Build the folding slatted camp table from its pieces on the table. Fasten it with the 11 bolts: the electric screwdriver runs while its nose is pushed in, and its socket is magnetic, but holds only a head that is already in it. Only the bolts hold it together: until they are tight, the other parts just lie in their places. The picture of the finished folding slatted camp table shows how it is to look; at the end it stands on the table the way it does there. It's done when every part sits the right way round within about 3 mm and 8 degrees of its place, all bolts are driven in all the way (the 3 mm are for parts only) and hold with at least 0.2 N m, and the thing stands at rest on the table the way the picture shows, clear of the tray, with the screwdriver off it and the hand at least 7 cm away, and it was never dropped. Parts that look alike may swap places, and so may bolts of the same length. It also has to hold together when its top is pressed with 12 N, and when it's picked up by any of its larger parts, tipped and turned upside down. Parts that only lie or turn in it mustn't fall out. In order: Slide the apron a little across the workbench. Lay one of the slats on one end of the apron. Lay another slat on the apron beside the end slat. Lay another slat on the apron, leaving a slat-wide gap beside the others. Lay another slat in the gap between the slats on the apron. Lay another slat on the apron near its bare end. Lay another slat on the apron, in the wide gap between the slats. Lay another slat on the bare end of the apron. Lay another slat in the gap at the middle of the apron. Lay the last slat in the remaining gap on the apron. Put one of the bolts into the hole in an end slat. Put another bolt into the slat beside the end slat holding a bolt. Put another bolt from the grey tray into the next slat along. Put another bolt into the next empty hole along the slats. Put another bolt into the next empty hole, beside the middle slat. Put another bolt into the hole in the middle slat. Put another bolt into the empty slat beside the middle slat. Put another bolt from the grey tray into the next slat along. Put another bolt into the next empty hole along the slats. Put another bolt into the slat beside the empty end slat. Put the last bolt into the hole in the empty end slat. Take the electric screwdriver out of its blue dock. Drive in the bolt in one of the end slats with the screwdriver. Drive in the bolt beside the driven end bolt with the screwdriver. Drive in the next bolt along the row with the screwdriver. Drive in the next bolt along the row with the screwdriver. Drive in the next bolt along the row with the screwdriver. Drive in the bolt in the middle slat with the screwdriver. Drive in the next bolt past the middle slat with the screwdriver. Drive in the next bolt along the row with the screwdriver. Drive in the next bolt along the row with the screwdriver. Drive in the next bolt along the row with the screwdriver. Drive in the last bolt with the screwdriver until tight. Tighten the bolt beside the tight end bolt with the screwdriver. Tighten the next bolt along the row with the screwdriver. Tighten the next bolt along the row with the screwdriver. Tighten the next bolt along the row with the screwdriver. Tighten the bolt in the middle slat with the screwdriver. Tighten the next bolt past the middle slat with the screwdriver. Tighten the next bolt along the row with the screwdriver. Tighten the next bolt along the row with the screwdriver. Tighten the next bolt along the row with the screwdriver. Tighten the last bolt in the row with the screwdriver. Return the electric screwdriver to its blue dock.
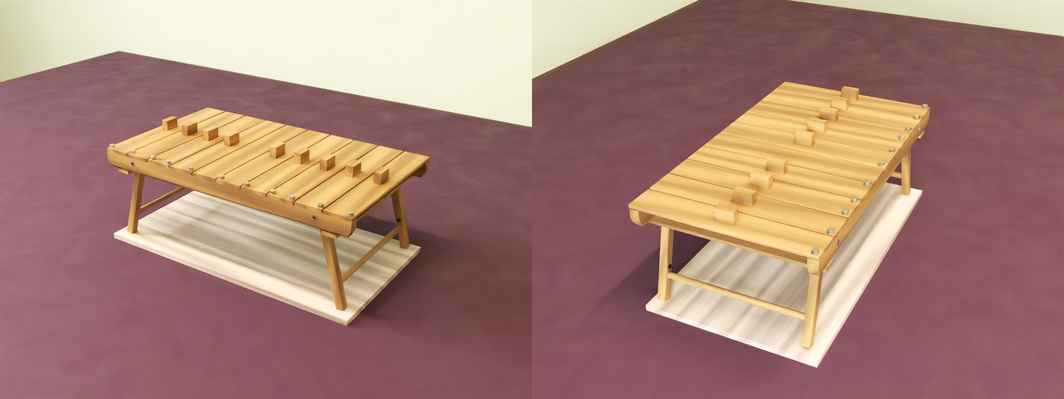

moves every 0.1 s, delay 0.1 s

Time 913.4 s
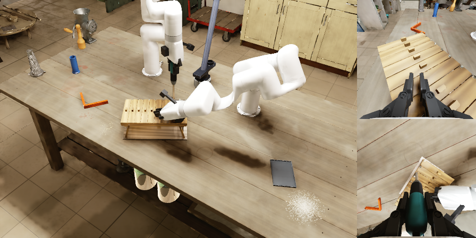C541 R496709585500600499552499415031e465641687 L477748554426549545552500586012e612673542

hold
hold
hold
hold
hold
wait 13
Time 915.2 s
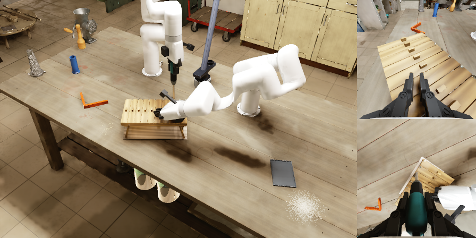C541 R496709585500600499552499415031e465641687 L477748554426549545552500586012e612673542

R499504501
hold
R499505501
R499506501
R499508502
R499509502
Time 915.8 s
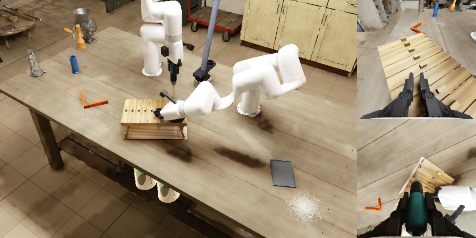C541 R496709585500600499552499415031e465641688 L477748554426549545552500586012e612673542

R500509502
hold
hold
hold
hold
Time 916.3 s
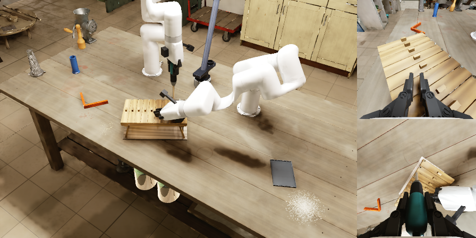C541 R496710585500600499552499415031e465641688 L477748554426549545552500586012e612673542

hold
hold
hold
R500505501
hold
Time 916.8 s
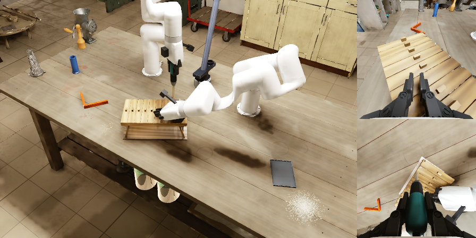C541 R496710585500600499552499415031e465641688 L477748554426549545552500586012e612673542

hold
hold
hold
hold
hold
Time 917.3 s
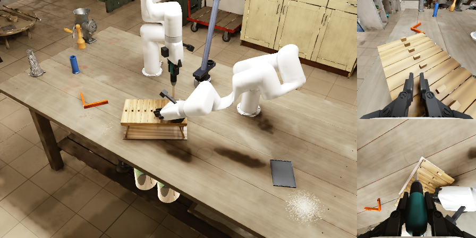C541 R496710585500600499552499415031e465641688 L477748554426549545552500586012e612673542

hold
hold
hold
hold
hold
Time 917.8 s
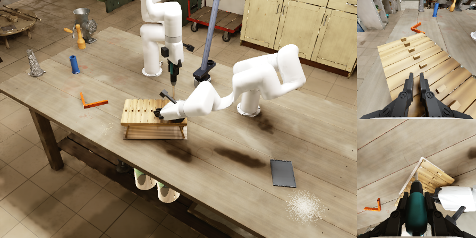C541 R496710585500600499552499415031e465641688 L477748554426549545552500586012e612673542

hold
hold
hold
hold
hold
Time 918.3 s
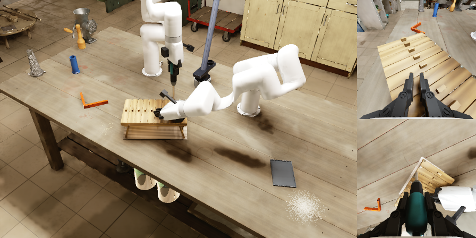C541 R496710585500600499552499415031e465641688 L477748554426549545552500586012e612673542

hold
hold
hold
hold
hold
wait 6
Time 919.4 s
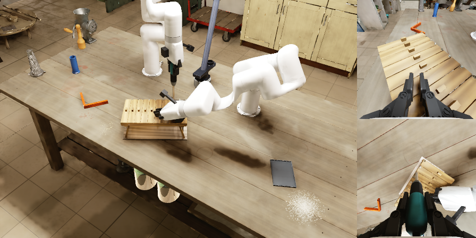C541 R496710585500600499552499415031e465641688 L477748554426549545552500586012e612673542

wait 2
R500503501
R500500500
R500498499
R500496499
R500493499
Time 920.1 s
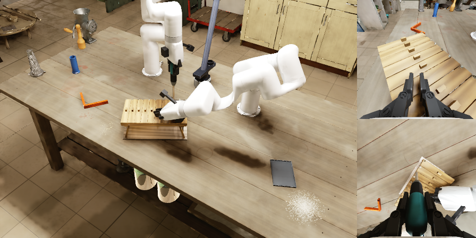C541 R496710585500600499552499415031e465641687 L477748554426549545552500586012e612673542

R500490500
R506489500
R513493501
R519496500
R518499499
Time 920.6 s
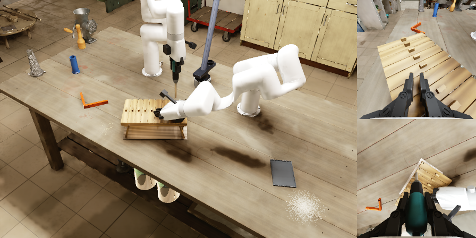C541 R501706585500600500552500415031e465641686 L477748554426549545552500586012e612673542

R513504500
R508504500
R501503499
R499503500
R499502500
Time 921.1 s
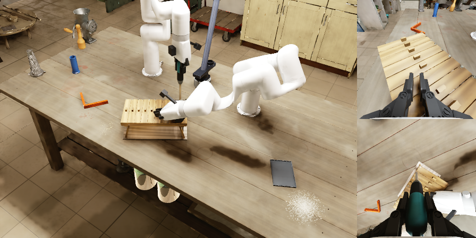C541 R504709585500600500552500415031e466641684 L477748554426549545552500586012e612673542

hold
R500500500
R500501500
hold
R500502500
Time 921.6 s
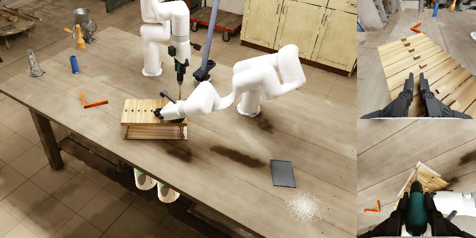C541 R504709584500600500552500415031e466641684 L477748554426549545552500586012e612673542

R500502501
R500503501
hold
R500504501
hold
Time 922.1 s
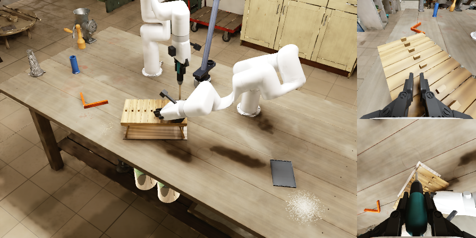C541 R504709585500600499552499415031e466641685 L477748554426549545552500586012e612673542

hold
hold
hold
hold
hold
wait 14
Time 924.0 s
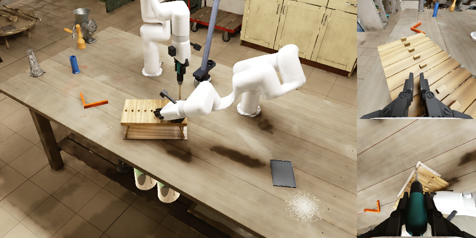C541 R504709585500600499552499415031e466641685 L477748554426549545552500586012e612673542

R499504501
R499505501
R499507501
R499508501
R499508502
R500508502
